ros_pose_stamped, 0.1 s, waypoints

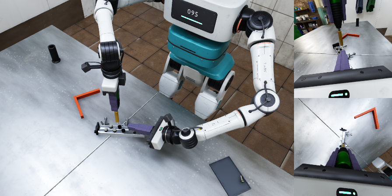R 571 -65 953, 1 -1 -100, -85 -53 -1, 36. L 559 -1 834, 16 -92 -36, -99 -17 1, 0. Base. Camera 1000 405 1723, -52 -38 -76, -60 80 1
right_pose: {position: {x: 0.5714, y: -0.0648, z: 0.9526}, orientation: {x: 0.873, y: -0.487, z: 0.007, w: 0.001}}
right_gripper: {position: 0.0362}
left_pose: {position: {x: 0.5590, y: -0.0006, z: 0.8339}, orientation: {x: 0.632, y: -0.530, z: 0.431, w: 0.366}}
left_gripper: {position: 0.0000}
base: {forward: 0.0000, left: 0.0000, turn_left: 0.000}

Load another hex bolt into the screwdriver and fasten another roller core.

right_pose: {position: {x: 0.5711, y: -0.0653, z: 0.9418}, orientation: {x: 0.873, y: -0.487, z: 0.007, w: 0.001}}
right_gripper: {position: 0.0000}
left_pose: {position: {x: 0.5550, y: -0.0057, z: 0.8170}, orientation: {x: 0.654, y: -0.549, z: 0.398, w: 0.336}}
